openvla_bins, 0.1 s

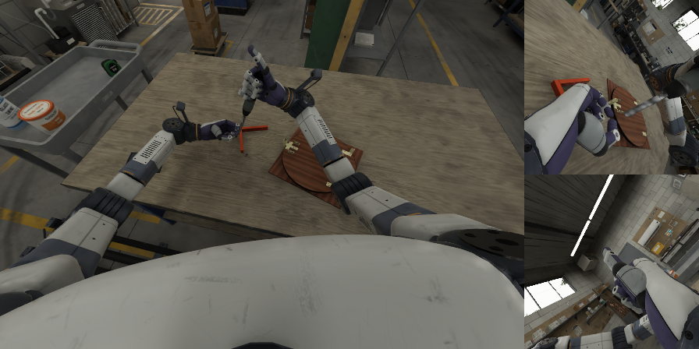R -44 -216 426, -54 50 -68, -66 -75 -2, 0, tips 68 94 80, 22 37 67, 6 32 59, -11 29 57, -27 36 68. L -85 -139 642, 88 46 -14, -44 65 -62, 0, tips 17 -38 106, 19 -57 108, 7 -43 74, -10 -40 66, -22 -39 59. Base. Camera 607, 0 -50 -87

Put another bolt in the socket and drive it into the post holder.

130 123 121 128 128 128 0 128 128 128 128 128 128 128 128 128 128 128 128 128 128 128 128 128 128 128 128 128 0 128 128 128 128 128 128 128 128 128 128 128 128 128 128 128 128 128 128
